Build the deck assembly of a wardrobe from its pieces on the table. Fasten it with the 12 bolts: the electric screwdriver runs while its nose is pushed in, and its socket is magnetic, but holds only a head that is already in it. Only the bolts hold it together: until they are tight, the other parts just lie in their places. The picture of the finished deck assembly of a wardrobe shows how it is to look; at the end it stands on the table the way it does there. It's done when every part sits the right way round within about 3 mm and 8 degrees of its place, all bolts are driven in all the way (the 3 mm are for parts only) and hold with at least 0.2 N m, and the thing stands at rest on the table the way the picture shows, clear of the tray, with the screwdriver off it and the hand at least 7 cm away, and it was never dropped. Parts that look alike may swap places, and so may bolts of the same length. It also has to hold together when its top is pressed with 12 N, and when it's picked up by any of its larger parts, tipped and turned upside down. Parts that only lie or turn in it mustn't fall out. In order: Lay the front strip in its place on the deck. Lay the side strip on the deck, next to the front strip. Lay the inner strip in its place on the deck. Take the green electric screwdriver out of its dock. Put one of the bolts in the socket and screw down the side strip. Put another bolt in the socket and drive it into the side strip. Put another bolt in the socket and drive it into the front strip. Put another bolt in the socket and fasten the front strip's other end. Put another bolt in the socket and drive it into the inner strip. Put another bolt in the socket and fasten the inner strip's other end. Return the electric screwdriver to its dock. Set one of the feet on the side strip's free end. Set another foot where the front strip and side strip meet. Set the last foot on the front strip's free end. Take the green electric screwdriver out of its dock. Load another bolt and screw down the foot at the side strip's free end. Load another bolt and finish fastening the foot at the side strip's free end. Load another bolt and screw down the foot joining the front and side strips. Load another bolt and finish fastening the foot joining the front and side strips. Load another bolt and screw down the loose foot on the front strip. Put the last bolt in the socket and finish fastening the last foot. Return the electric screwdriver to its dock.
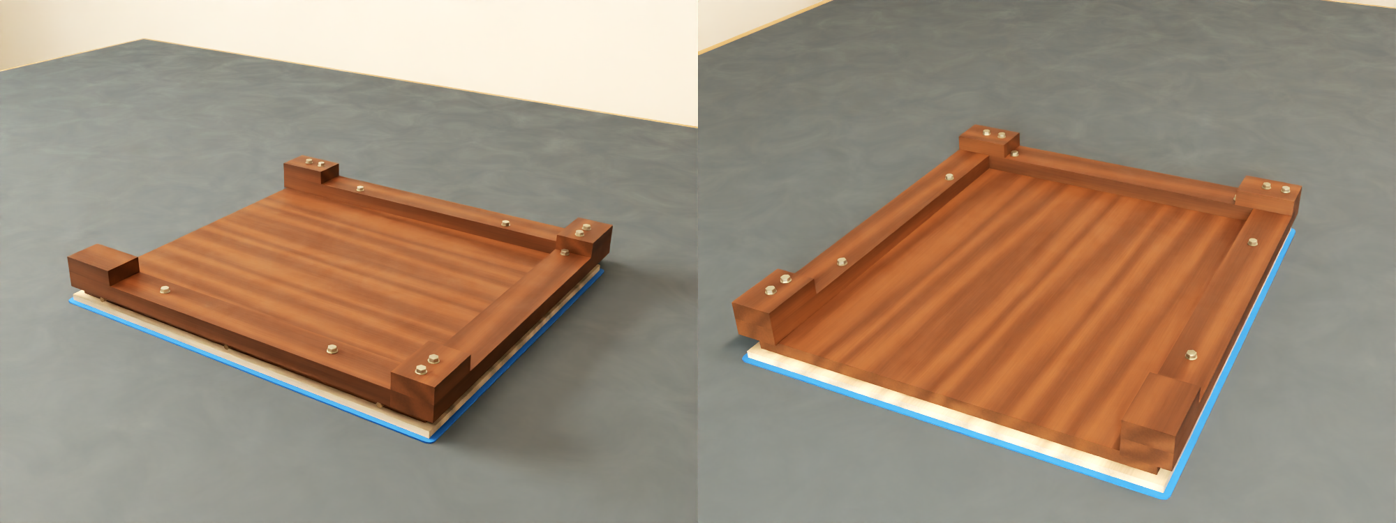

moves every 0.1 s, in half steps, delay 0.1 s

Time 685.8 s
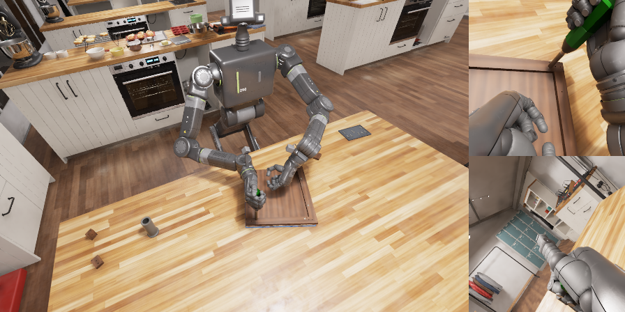C543 R519664362578497438438495422000t566595580i522541573m505540572r489537570l472542574e431675449 L521690409423553536501445584005t517468606i518439608m506457574r490460566l479461559e591655485

R501506503 L567506555505478485500t501494498m500500497r500500497l501499497
L579508567507474481500t499503502i499497502m500500502r500500502l500500502
R501506503 L579506572509472480500t499505503r500500502l500500502
R499506502 L583508573509472480500
L585506570507474479500t500502501m500500502r500500502l500500501e567480566
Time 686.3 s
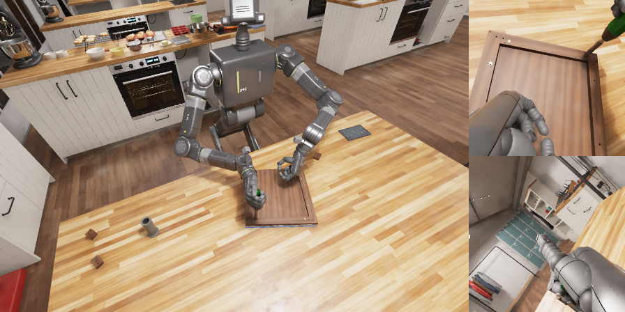C543 R519664362578497438438494422000t566595580i522541573m505540572r489537570l472542574e431675449 L536692421425562524478443579000t518464605i518441607m507457573r490460565l479461558e607655498

R499506502 L585506568507474479500
L588504567508472477500
L587502569509472480500
R499506502 L585504568509472480500
L585504568509472480500
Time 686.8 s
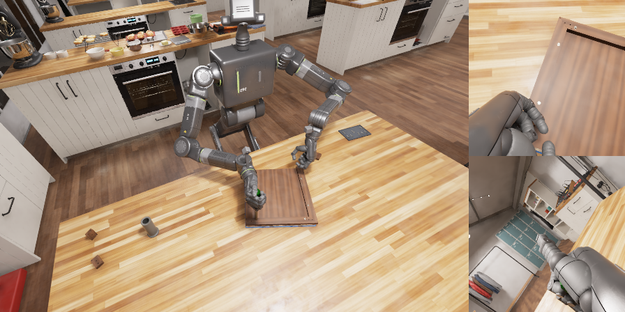C543 R519665362578497438438494422000t566595580i522541573m505540572r489537570l472542574e431675449 L557694437432573511451445567003t518466606i518440608m507457574r490460566l479461559e621651514

L584506565508474477500
R499506502 L584506565508474477500e531470563
R499508502 L584506565510472478500
L584506567509472480500
L583506569507472479500
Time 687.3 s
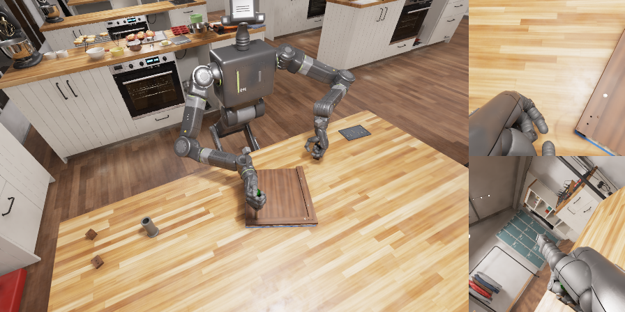C543 R519665362578498438438494422000t566595580i522541573m505540572r489537570l472542574e431675449 L578696452445583502428451550003t518466606i518440608m507457574r490460566l479461559e629645531

L580506570507472479500
L579508567508472477500
L580508565510472478500
L579508563510472478500
L580508565509472480500
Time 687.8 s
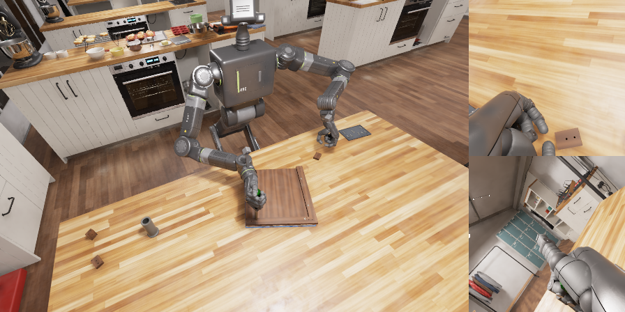C543 R519665362578498438438494422000t566595580i522541573m505540572r489537570l472542574e431675449 L598698468460592496411463528003t518466606i518440608m507457574r490460566l479461559e633639546

L582510566508472477500
L584510567508472477500e503468550
L582508566508472477500
R497508501 L582506566507472479500
L582508566507472479500
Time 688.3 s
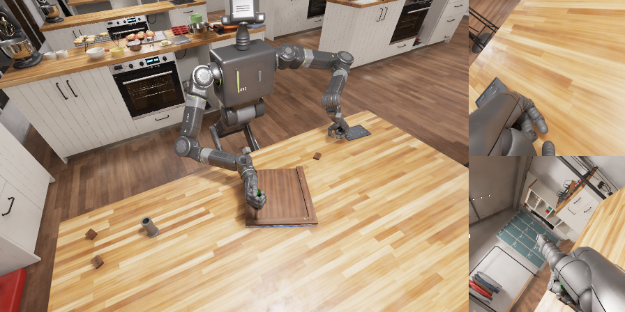C543 R519665362578498438438494422000t566595580i522541573m505540572r489537570l472542574e431675449 L619701483478597495402478504003t518466606i518440608m507457574r490460566l479461559e634632558

L581508564507472479500
L582508562510470478500
R498508499 L580506561510472478500
L583504560510472478500
L577502557507474479500
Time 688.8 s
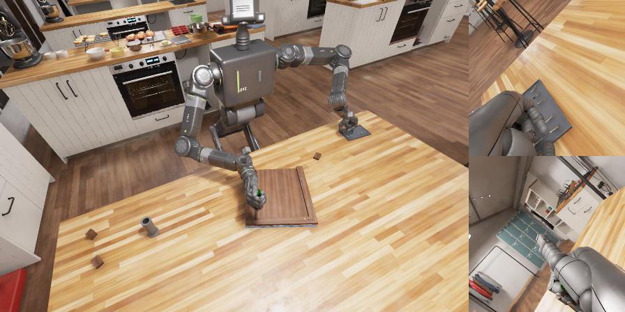C543 R519665362578498438438494422000t566595580i522541572m505540572r489537570l472542574e431675449 L639704499496600498402496480003t518466606i518440608m507457574r490460566l479461559e633628567

R496508498 L568502553507476481500
L550504540504482486500
R496508500 L532504526504488491500
L513502510503494495500
hold
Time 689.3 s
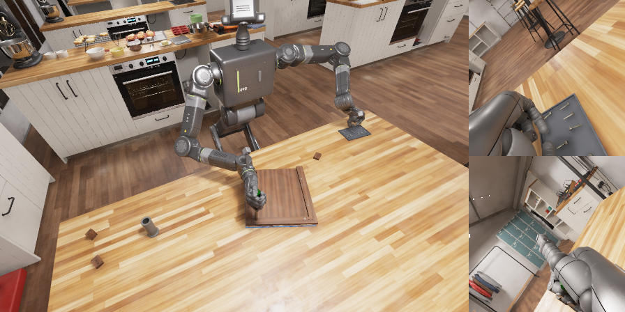C543 R519665362578498438438494422000t566595580i522541572m505540572r489537570l472542574e431675449 L655705510509600503407509463003t518466606i518440608m507457574r490460566l479461559e633626570

R498508499 L498498499
hold
R498508499
hold
hold
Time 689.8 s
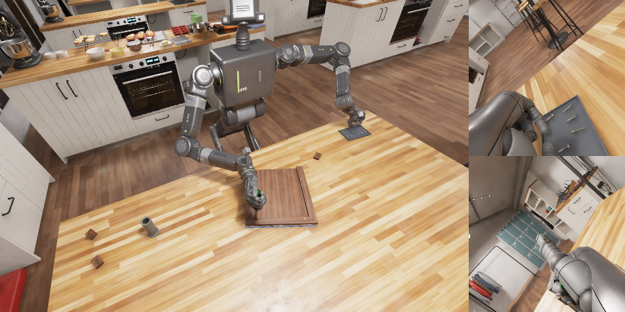C543 R519665362578498438438494422000t566595580i522541572m505540572r489537570l472542574e431675449 L655705511510599504408510462003t518466606i518440608m507457574r490460566l479461559e633626570

hold
hold
R497508501
hold
hold
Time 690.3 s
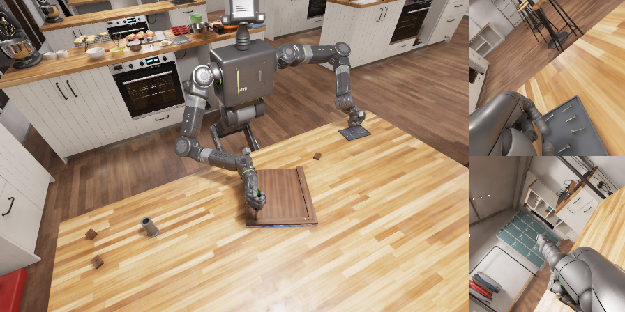C543 R519665362578498438438494422000t566595580i522541572m505540572r489537570l472542574e431675449 L655705511510599504408510462003t518466606i518440608m507457574r490460566l479461559e633626570

R498508499
hold
hold
R499508502
hold
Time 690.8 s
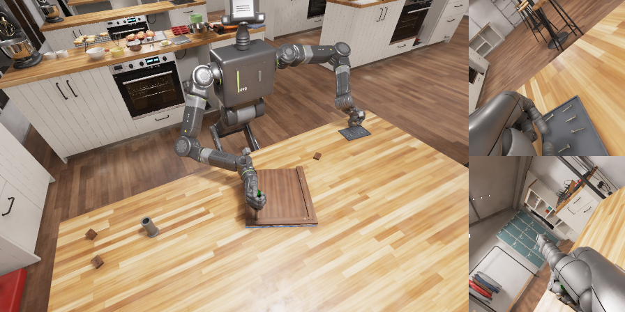C543 R519666362578498438438494422000t566595580i522541572m505540572r489537570l472542574e431675449 L655705511510599504408510462003t518466606i518440608m507457574r490460566l479461559e633626570

hold
R498508499
hold
hold
R498508499
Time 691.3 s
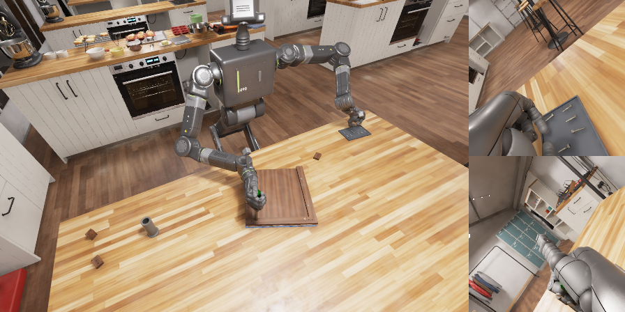C543 R519666362578498438438494422000t566595580i522541572m505540572r489537570l472542574e431675449 L655705511510599504408510462003t518466606i518440608m507457574r490460566l479461559e633626570

hold
hold
R497508501
hold
hold
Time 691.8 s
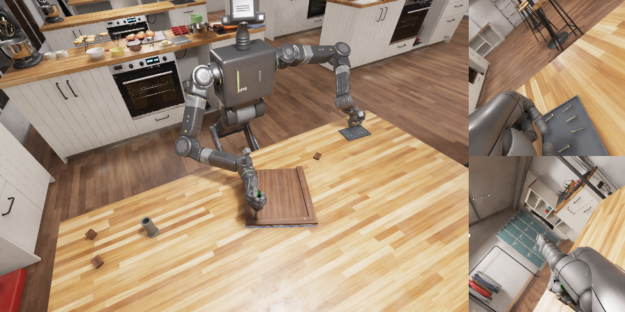C543 R519666362578498438438494422000t566595580i522541572m505540572r489537570l472542574e431675449 L655705511510599504408510462003t518466606i518440608m507457574r490460566l479461559e633626570

hold
Ri501501496r500501496
Rm500501495l500500498
hold
hold
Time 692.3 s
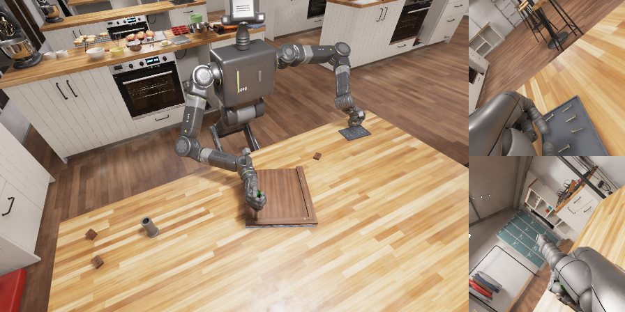C543 R519666362578498438438494422000t566595580i522541572m505539572r489537570l472542574e431675450 L655705511510599504408510462003t518466606i518440608m507457574r490460566l479461559e633626570

hold
hold
R498508499
hold
hold
hold
hold
R498510499
hold
hold
R497508501
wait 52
R500508500 L498500499
R500506500 L496508498500502500500
R498500499 L495518497500504500500
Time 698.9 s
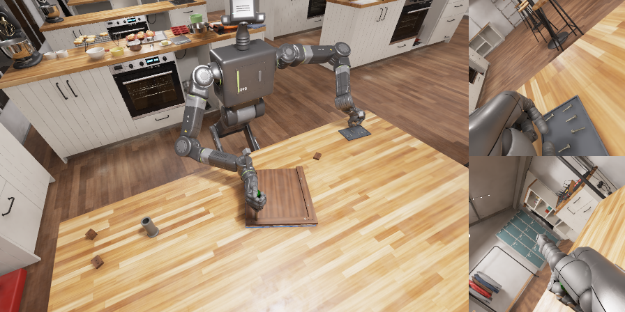C543 R519666362578498438438494422000t566595580i522541572m505539571r489536570l472542574e431675450 L655705511510599504408510462003t518466606i518440608m507457574r490460566l479461559e633626570

R498492499 L495532497500510500500
R499486497 L496542498500512500500
R498480499 L497542501500510500500
R497476501 L497532501500506500500
R497482501l500500499 L497518501
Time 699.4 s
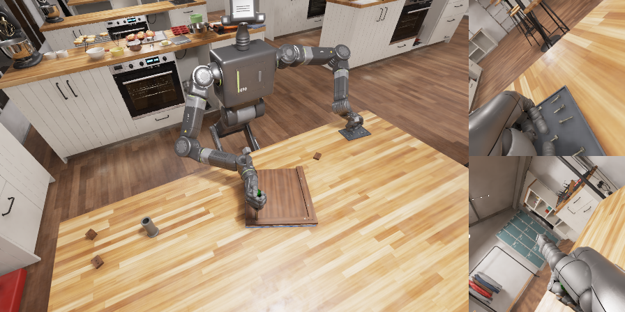C543 R519664362578497438438494422000t566595580i522541572m505539571r489536569l472542573e431675449 L655714510510599504405510469003t518466606i518440608m507457574r490460566l479461559e633629569

L498508499
L498502499
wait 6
L497500501
hold
hold
L500502500
hold
Li500501500
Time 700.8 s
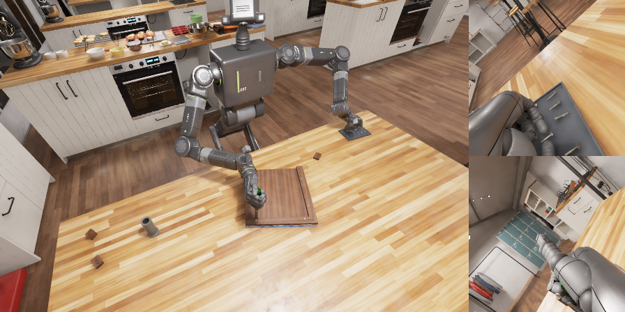C543 R519663362578497438437495422000t566595580i522541572m505539571r489536569l472542574e431674449 L655716510510599503405510470002t517466606i518440608m507457574r490460566l479461559e633630568

L499500502t500497500i500503499m500500499r500500499
Lt501495499i501505498m500500497r500500497l501500497
Lt501493498i501506497
Lt501495498m500500497r500500497
L498498499t500496498i500504498m500500497r500500497l501500497
L498500499i500503499m500500497
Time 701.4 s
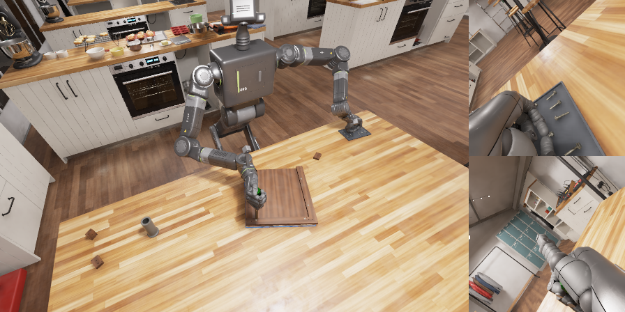C543 R519663362578497438437494422000t566595580i522541572m505539571r489536569l472542574e431674449 L655716511510599503405510470000t518460604i519445606m507457571r490460563l479461557e633630568

Lt500497499m500500497r500500497
Lt500496499i500504499m500500497r500500497l500500498
Lt500497500i500503500m500500497
L500500500t500499500i500502500m500500497r499499497l500499498
Li500501500m500499498
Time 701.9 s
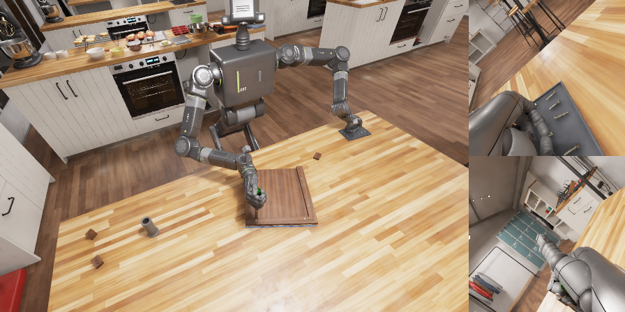C543 R519663362578497438437494422000t566595580i522541572m505539571r489536569l472542574e431674449 L655717510510599503405510470000t518459604i519446606m507457567r491460559l479461553e633630568

Lr499498499l500499500
Lm500499501r500499501l500499501
Lt500498500i500502499m500500502
L497502501r500500501l500500501
Lm500500502r500500501l500500501
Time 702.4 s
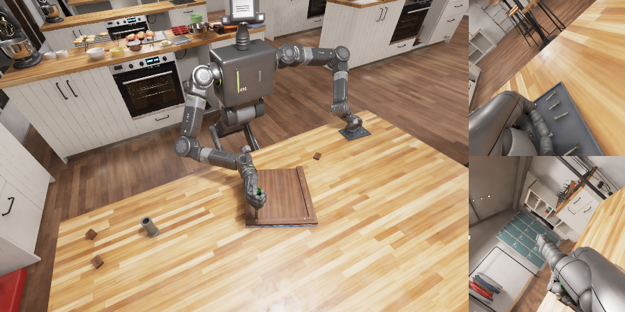C543 R519663362578497438437494422000t566595580i522541572m505539571r489536569l472542574e431674449 L655717510510599503405510470000t518460604i519446607m507456566r490458559l479459553e633630568

hold
Li501503499m499500500
Lt501498499m500500499r500499499l500500499
Li501504498m500500498
Lt500498500r500499498
Lt500499500i500502499r500500499
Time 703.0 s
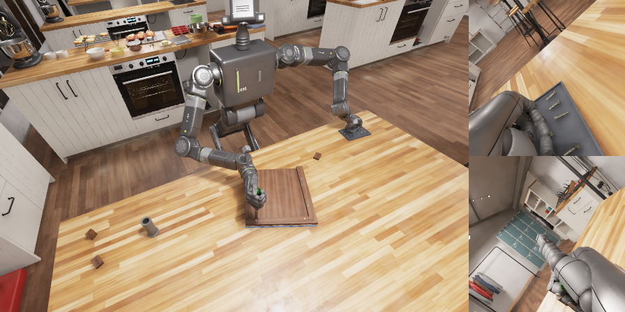C543 R519663362578497438437494422000t566595580i522541572m505539571r489536569l472542574e431674449 L655717510510599503405510470000t518459604i520446607m507456566r490458559l478459553e633630568

Lm500500501r500501501l501500501
hold
Lm500500502
Le486534520
L500500500
L499498502
